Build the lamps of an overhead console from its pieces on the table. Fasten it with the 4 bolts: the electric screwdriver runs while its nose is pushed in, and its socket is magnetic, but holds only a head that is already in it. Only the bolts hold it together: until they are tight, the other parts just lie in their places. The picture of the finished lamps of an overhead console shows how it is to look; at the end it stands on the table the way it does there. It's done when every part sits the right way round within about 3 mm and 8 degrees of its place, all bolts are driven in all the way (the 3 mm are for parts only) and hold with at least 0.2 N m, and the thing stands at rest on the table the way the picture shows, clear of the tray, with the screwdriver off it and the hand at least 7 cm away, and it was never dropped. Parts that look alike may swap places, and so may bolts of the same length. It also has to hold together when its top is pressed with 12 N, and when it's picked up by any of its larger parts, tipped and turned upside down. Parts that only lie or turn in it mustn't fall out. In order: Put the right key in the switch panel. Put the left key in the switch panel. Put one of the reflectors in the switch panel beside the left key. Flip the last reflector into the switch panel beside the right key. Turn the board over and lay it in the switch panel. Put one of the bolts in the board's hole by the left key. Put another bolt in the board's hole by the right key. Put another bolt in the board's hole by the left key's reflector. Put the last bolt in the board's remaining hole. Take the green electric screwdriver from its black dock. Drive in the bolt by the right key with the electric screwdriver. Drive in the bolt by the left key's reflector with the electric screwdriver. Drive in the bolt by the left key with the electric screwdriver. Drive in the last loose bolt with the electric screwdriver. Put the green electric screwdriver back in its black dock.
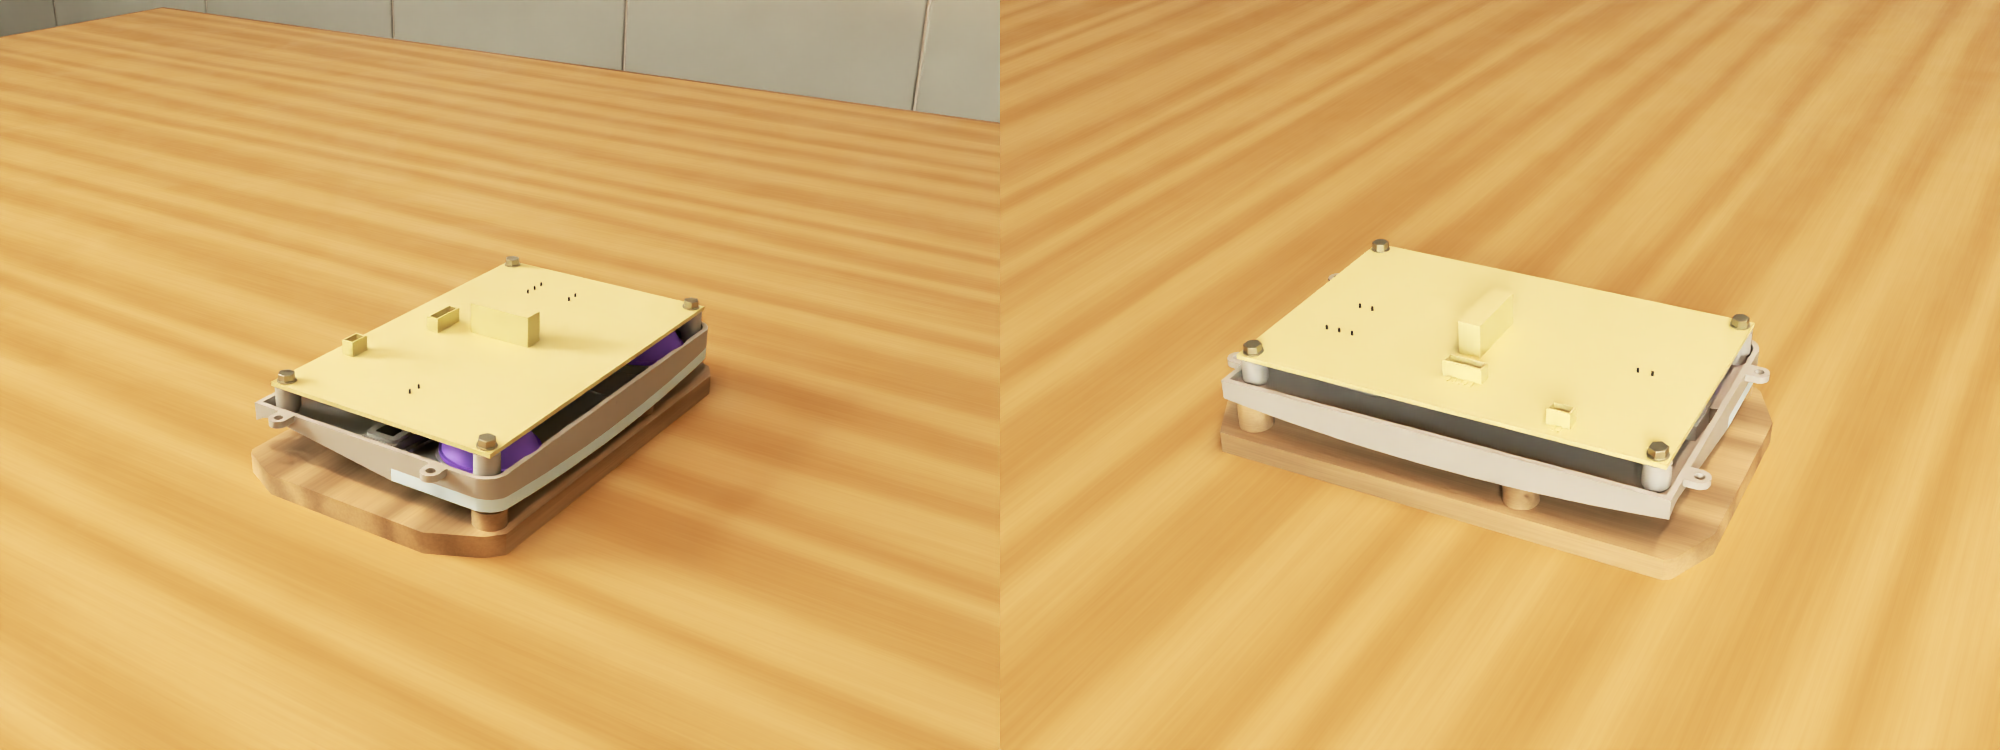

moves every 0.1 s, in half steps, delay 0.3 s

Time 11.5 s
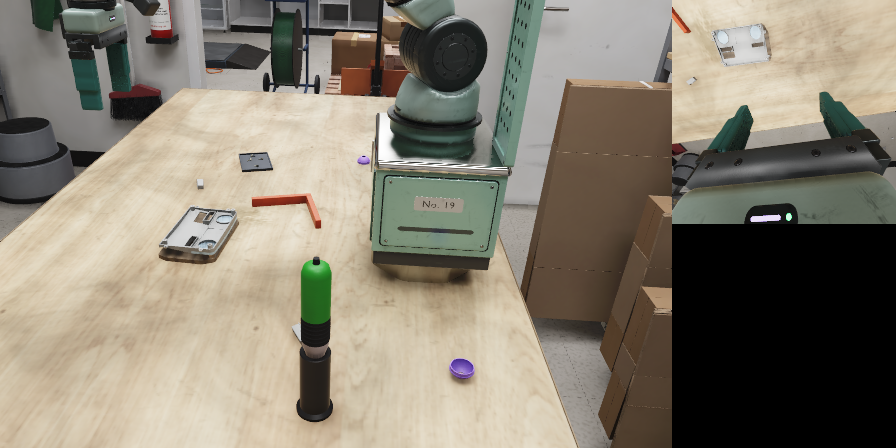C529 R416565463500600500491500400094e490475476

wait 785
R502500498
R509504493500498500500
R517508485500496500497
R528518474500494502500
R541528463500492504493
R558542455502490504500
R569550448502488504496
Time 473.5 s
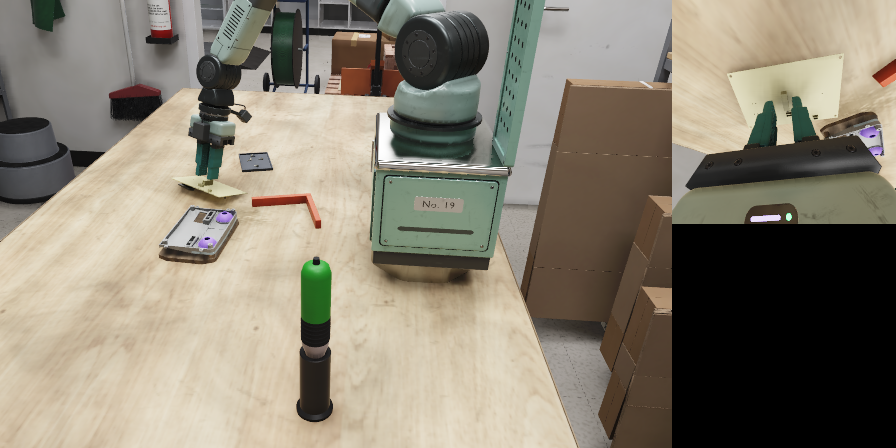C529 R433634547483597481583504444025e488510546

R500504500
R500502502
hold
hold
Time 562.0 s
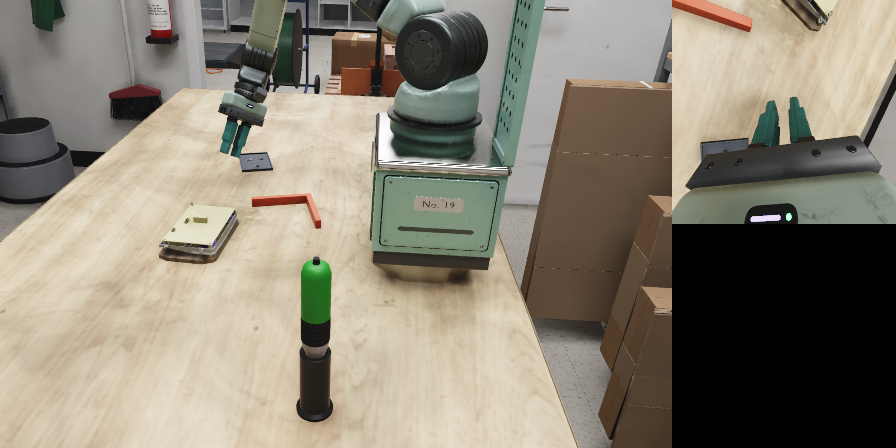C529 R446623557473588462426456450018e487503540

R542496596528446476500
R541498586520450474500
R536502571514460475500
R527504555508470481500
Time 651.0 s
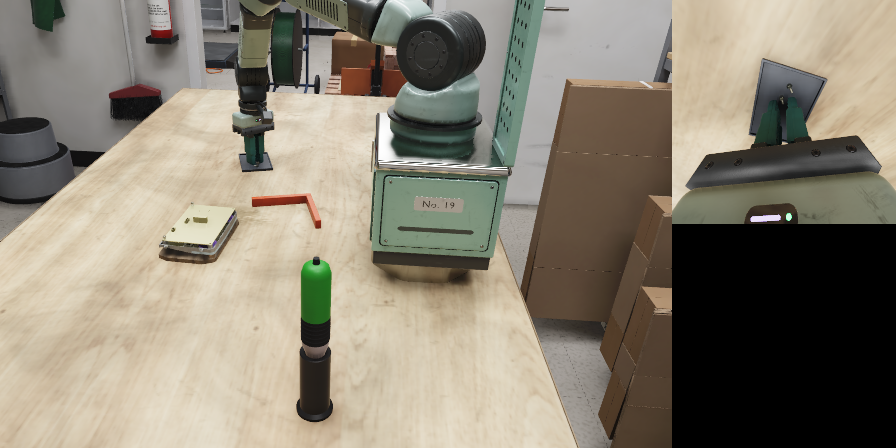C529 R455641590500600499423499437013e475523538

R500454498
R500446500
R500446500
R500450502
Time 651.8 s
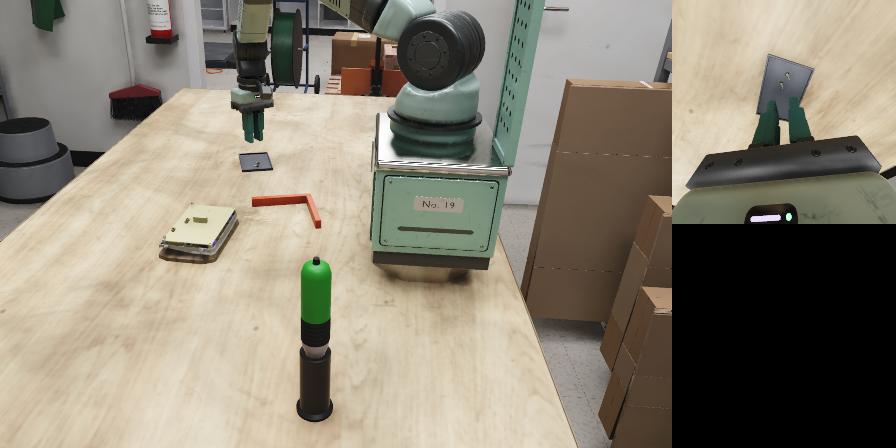C529 R455625590500600499423499437017e477512535

hold
R500500500
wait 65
R500504500
R500512498
R502522498500502500500
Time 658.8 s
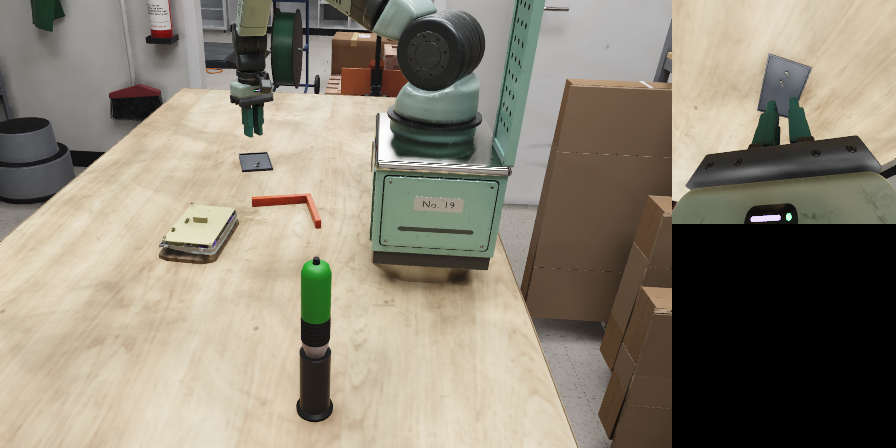C529 R455623590500600499423499437017e478510534

R504534498
R504542498502502500500
R504550500502502500500
R502548502
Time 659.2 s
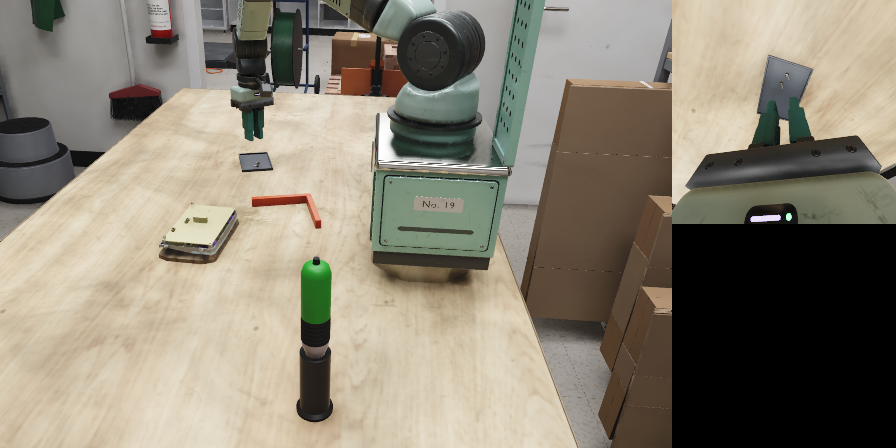C529 R456626589500600499422499437017e477511534

R502542500500502500500
R502530498
R502516500
R500508500
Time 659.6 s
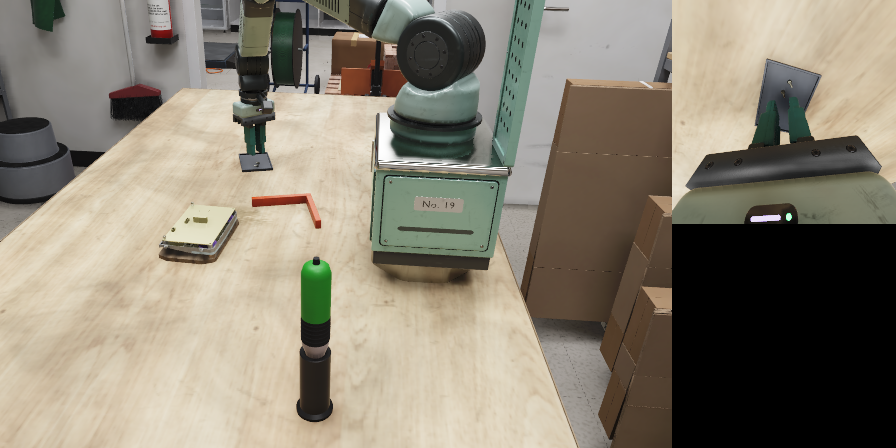C529 R456636589500600500421500438017e476517537

R498504498
hold
hold
hold
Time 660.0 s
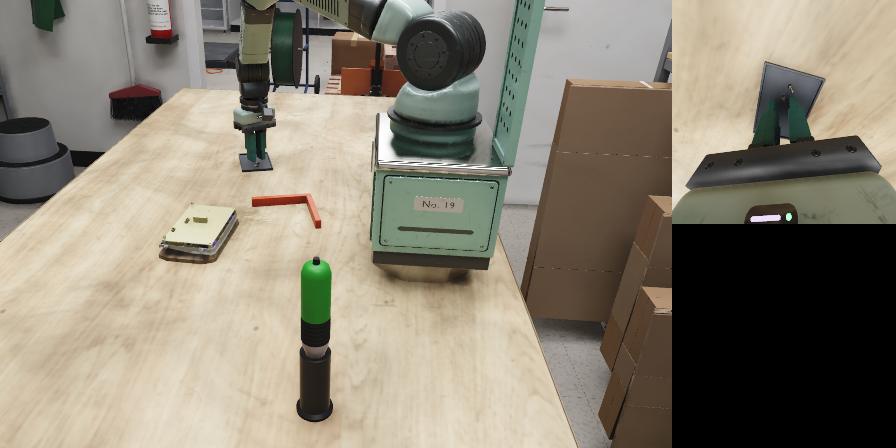C529 R456639589500600500421500439017e476520538

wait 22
R500500500500500500497
hold
R500500500500500500497
hold
R500502500
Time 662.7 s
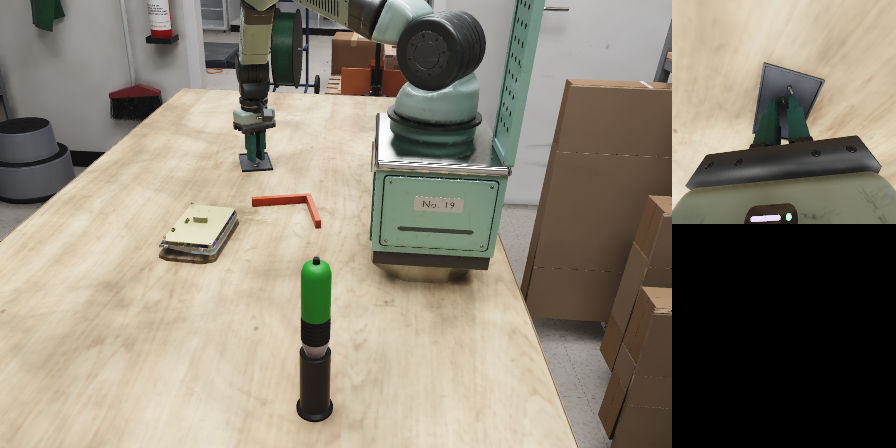C529 R456639589500600500421500439014e476520538

R500506500
R500506498
R500506500
R500504500
R500504500
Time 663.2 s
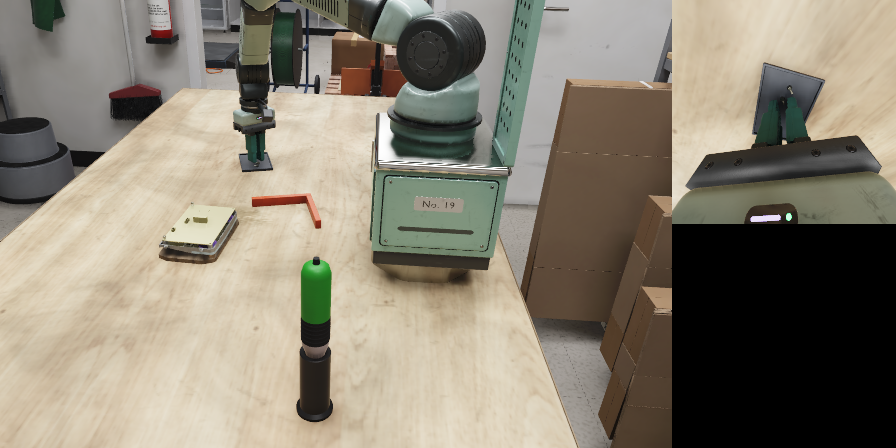C529 R456640589500600500421500439013e476521538

R500504500
R500506500
hold
R500504500
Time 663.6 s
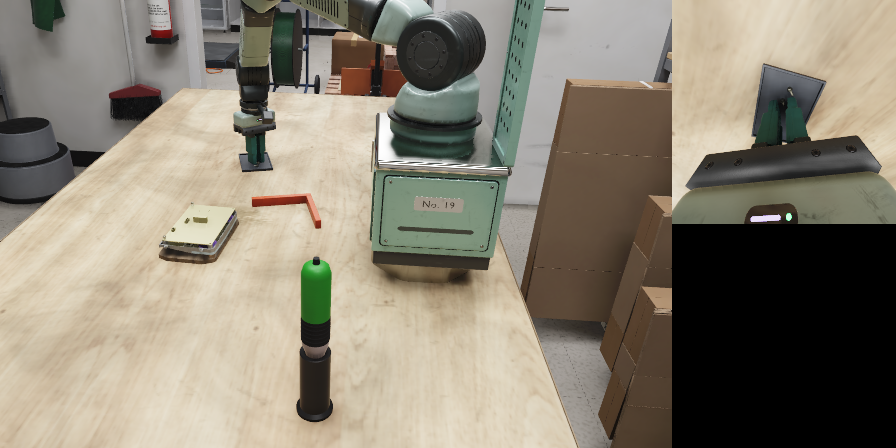C529 R456641589500600500421500439013e476521538

R500506500
R500500500
hold
hold
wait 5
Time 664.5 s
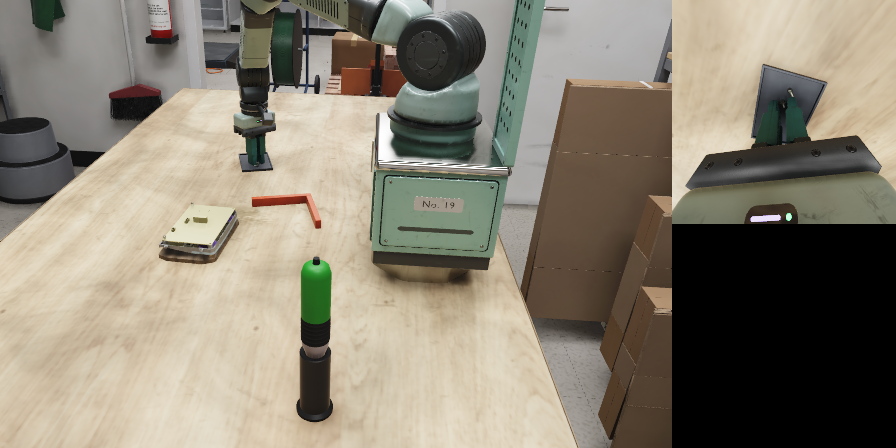C529 R456642589500600500421500439013e476522538

hold
hold
hold
hold
hold
hold
hold
hold
hold
hold
hold
R500500500500500500488
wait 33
R500498500
R498494502
R498488504
R497484508
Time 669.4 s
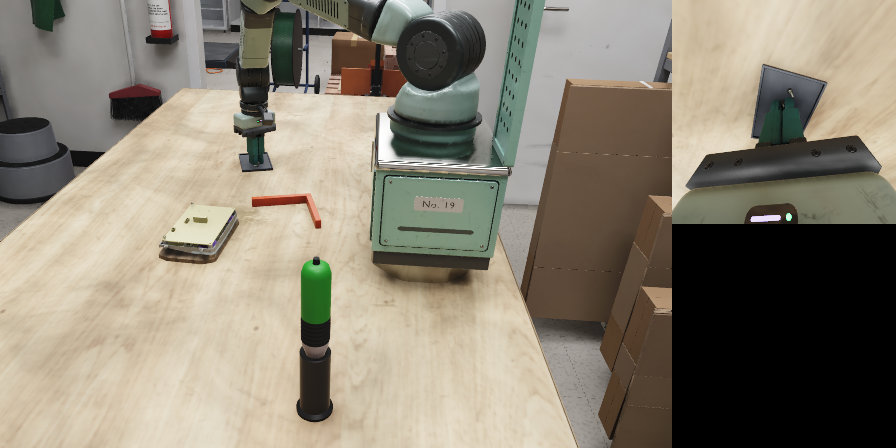C529 R456642589500600500421500439006e476522538

R497486516
R496492524
R496502524
R496508518
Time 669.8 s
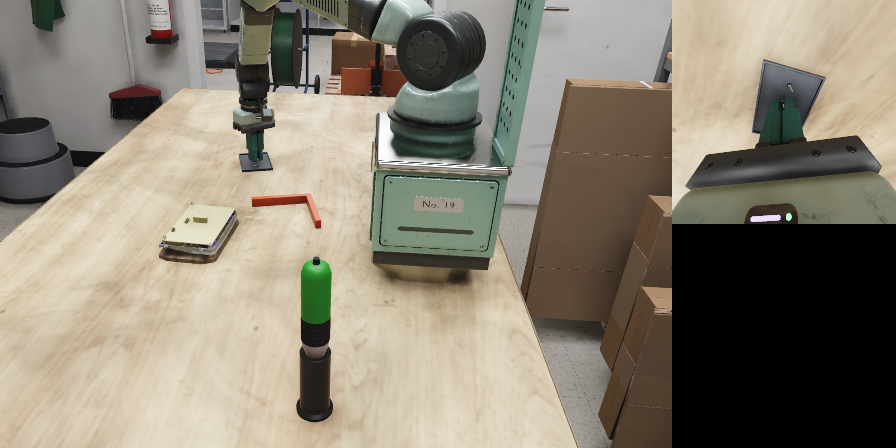C529 R456639590500600500421500439006e476521538

R499510510
R500510502
R500508498
R498506498
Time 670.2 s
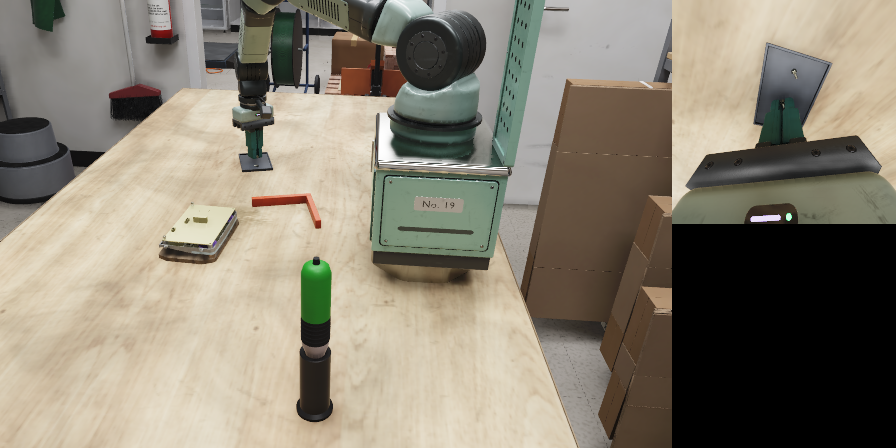C529 R455639594500600500421500439006e476523540

hold
hold
hold
hold
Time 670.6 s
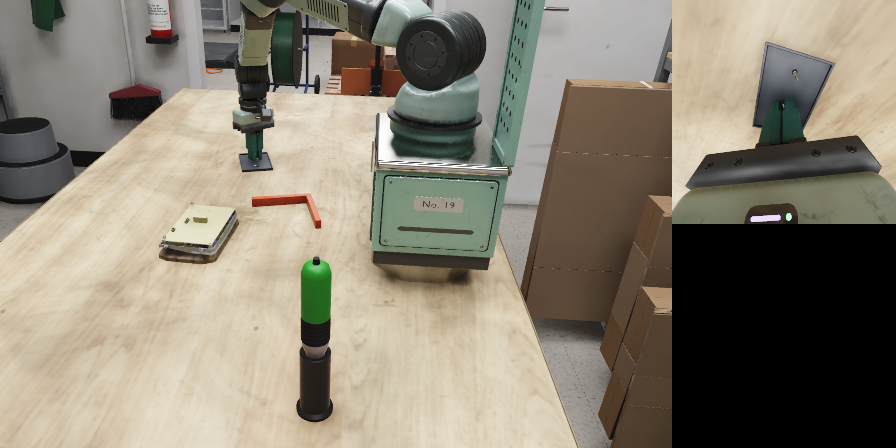C529 R455641594500600500421500439006e476525540

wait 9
R500502500
R500504500
R500504500
hold
R500504500
hold
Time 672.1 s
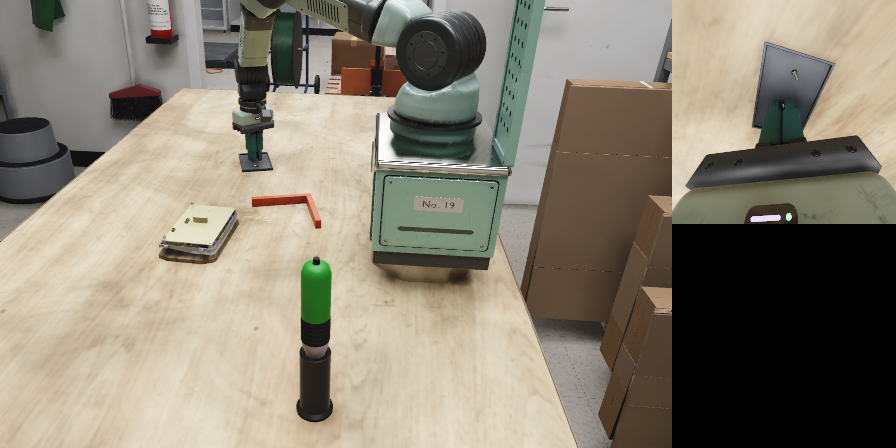C529 R455641594500600500421500439006e476525541

R500500500
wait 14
R500500500500500500514
R500500500500500500507
hold
hold
hold
hold
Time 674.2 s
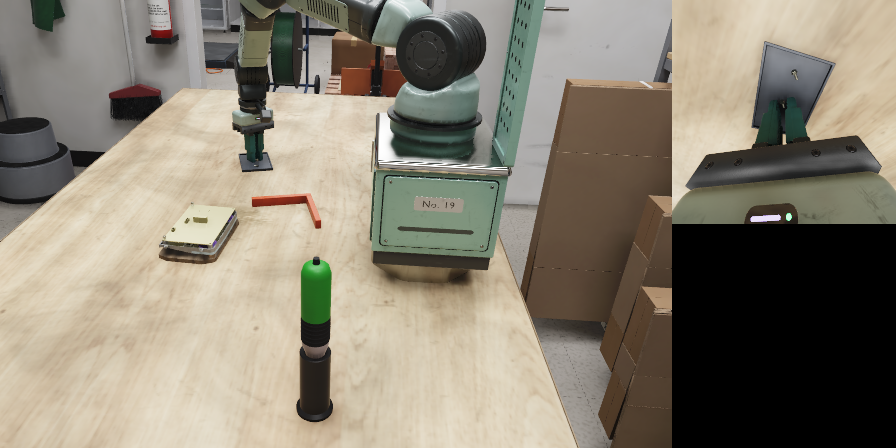C529 R455642594500600500421500439019e476525541

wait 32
R500498498
R500496496
R503496494
R507496493500498500500
R509498489
